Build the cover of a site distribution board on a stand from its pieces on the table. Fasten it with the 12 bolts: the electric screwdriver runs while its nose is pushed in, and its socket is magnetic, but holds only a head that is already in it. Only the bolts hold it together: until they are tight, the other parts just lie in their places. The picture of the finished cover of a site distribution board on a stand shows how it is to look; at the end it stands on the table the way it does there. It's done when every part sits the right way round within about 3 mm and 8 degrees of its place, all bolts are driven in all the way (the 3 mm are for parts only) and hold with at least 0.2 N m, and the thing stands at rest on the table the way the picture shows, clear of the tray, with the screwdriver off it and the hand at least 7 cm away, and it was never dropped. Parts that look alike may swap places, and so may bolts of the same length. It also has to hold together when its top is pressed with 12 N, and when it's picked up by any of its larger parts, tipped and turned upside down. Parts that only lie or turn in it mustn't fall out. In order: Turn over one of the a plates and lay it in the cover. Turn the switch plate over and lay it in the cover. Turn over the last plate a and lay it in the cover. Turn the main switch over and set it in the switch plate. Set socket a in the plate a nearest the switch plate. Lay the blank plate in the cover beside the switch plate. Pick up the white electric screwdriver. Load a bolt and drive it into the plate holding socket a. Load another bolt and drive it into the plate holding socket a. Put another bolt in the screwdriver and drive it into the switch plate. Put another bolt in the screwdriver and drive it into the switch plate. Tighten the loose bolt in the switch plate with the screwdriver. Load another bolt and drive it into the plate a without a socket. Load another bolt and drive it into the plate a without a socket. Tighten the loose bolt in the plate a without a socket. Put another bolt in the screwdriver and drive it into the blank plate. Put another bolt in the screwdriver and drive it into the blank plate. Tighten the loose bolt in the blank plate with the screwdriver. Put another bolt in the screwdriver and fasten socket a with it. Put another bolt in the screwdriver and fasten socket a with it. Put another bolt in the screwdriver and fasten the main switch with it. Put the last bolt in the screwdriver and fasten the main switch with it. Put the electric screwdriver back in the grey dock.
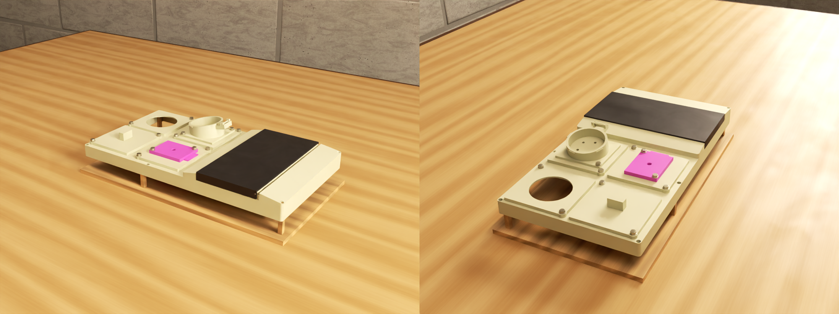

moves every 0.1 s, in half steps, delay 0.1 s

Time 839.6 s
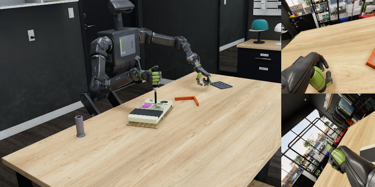C519 R527626695599495485485494401000t566595580i522538575m505533571r489532570l472543574e420660753 L600675780484592464408500540002t517466606i518440607m506457574r490460566l479461559e570616882

L576502559511502495500
R498510501 L575506557510504496500
L577506556510502496500e501490506
R497510499 L572504552510502496500
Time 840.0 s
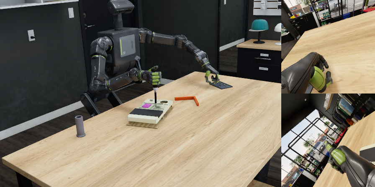C519 R527626695599495485485494401000t566595580i522538575m505533571r489532570l471543574e420660753 L615676791486594471409499542002t517466606i518440607m506457574r490460566l479461559e570615886

R499510498 L559500543510502496500
L539502530
L525500518503500498500
R497510499
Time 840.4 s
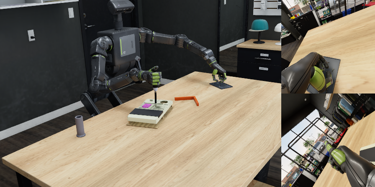C519 R527626695599496485485494401000t566595580i522538575m505533571r489532570l471543574e420659754 L628677801487596476410498543002t517466606i518440607m506457574r490460566l479461559e570614885

L501498502
R497512499
hold
hold
